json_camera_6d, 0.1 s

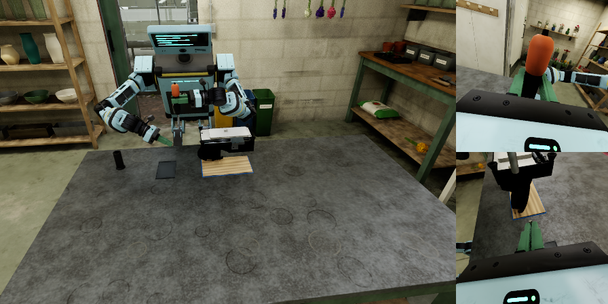R -290 -42 1326, 86 46 22, 2 41 -91, 2. L -246 -239 1216, -98 10 -17, -20 -53 83, 29. Base. Camera 1593, 0 -84 -54
{"right": {"position": [-0.290, -0.042, 1.326], "rotation": [0.509, -0.791, -0.339, 0.022, 0.406, -0.914], "gripper": 0.002}, "left": {"position": [-0.246, -0.239, 1.216], "rotation": [0.007, -0.845, -0.535, -0.196, -0.526, 0.828], "gripper": 0.029}, "base": [0.000, 0.000, 0.000]}

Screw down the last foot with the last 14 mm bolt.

{"right": {"position": [-0.279, -0.064, 1.315], "rotation": [0.333, -0.809, -0.484, -0.041, 0.501, -0.865], "gripper": 0.000}, "left": {"position": [-0.268, -0.232, 1.205], "rotation": [0.007, -0.845, -0.535, -0.205, -0.525, 0.826], "gripper": 0.001}, "base": [0.000, 0.000, 0.000]}
